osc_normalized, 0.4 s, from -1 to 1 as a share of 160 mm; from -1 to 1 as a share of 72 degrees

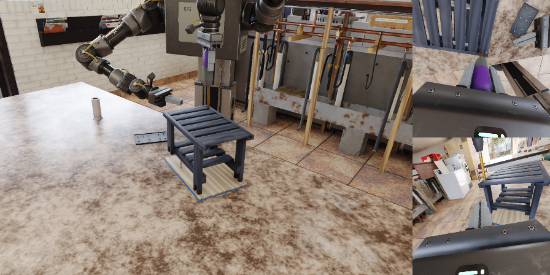R 367 1 185, 17 98 -9, 99 -17 0, 2. L 418 142 359, 1 -1 -100, -71 -71 0, 32. Base. Camera 1478 517 624, -85 -30 -44, -35 94 3

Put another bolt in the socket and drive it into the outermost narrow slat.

[0.000, 0.000, 0.000, 0.000, 0.000, 0.000, 1.00, 0.000, 0.000, 0.000, 0.000, 0.000, 0.000, 1.00, 0.000, 0.000, 0.000]
